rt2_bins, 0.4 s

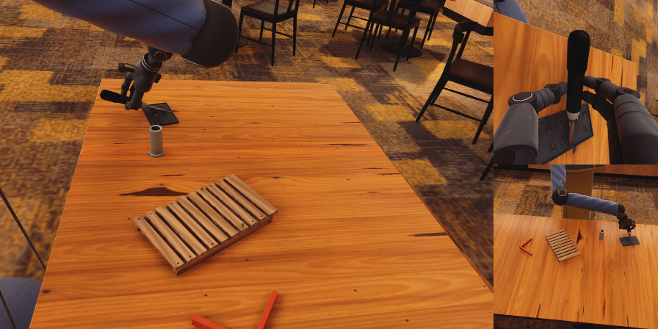R 591 249 67, -27 49 -83, 29 86 42, 23, tips 0 -24 176, 15 21 177, -15 21 178. Base. Camera 274 -962 708, 46 67 -58, 86 -50 10

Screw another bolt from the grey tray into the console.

0 123 128 129 129 127 128 242 128 128 128 128 128 128 128 128 128 128 128 128
